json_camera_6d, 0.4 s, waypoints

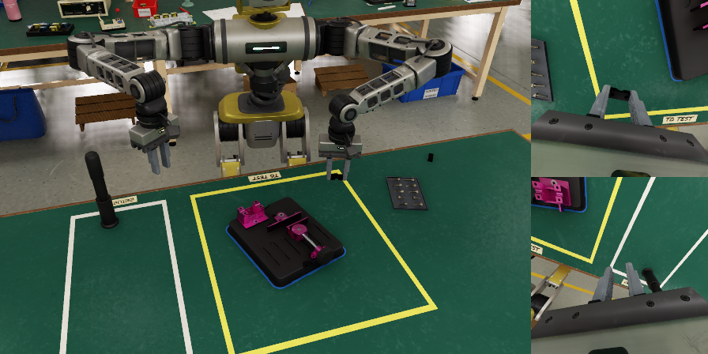R -254 -28 1108, 0 80 60, -59 48 -65, 23. L 200 -5 1279, 1 80 60, -100 -4 6, 33. Base. Camera 841, 0 -80 -60
{"right": {"position": [-0.254, -0.028, 1.108], "rotation": [0.807, 0.355, -0.472, -0.590, 0.484, -0.646], "gripper": 0.023}, "left": {"position": [0.200, -0.005, 1.279], "rotation": [-0.068, 0.596, -0.800, -0.998, -0.035, 0.059], "gripper": 0.033}, "base": [0.000, 0.000, 0.000]}

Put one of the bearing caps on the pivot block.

{"right": {"position": [-0.254, -0.029, 1.107], "rotation": [0.807, 0.354, -0.472, -0.590, 0.485, -0.646], "gripper": 0.023}, "left": {"position": [0.092, 0.018, 1.230], "rotation": [-0.495, 0.519, -0.697, -0.869, -0.292, 0.399], "gripper": 0.023}, "base": [0.000, 0.000, 0.000]}
